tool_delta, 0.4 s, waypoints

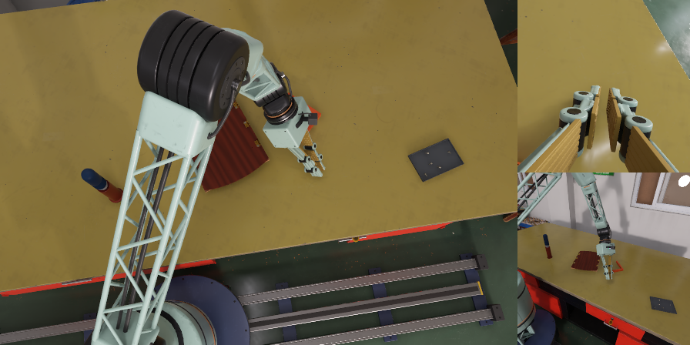R 167 1174 380, 46 80 -38, -40 -20 -90, 11. Base. Camera 1235, -1 95 30, 100 1 0

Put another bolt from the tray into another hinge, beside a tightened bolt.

R623432578483535521500 B500500500
